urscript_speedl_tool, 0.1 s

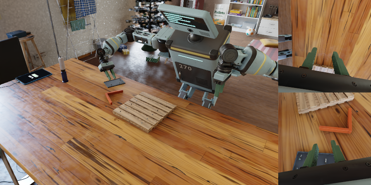R -197 739 1400, 46 66 -59, -74 -9 -67, 34. L 403 553 898, 0 100 1, -63 1 -78, 41. Base. Camera 818, 0 53 85, 100 -1 0

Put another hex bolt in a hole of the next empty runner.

speedl(in_tool([-0.059, -0.014, -0.037, -0.23, 0.26, 0.51]), a=5) # right
rq_move(176) # right
speedl(in_tool([0.000, 0.000, 0.000, 0.00, 0.00, 0.00]), a=5) # left
rq_move(159) # left
set_base([0.000, 0.000, 0.00])
